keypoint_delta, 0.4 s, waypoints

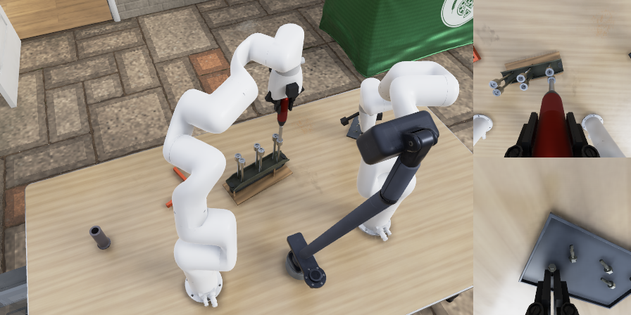R 533 1226 1066, 17 99 -1, 2 0 100, 3. L 135 869 879, 1 100 -1, 94 -1 35, 34. Camera 1256, -2 80 61, 100 2 0

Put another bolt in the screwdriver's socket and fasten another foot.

R500500500500500505500500496 L500508501468501488532500512
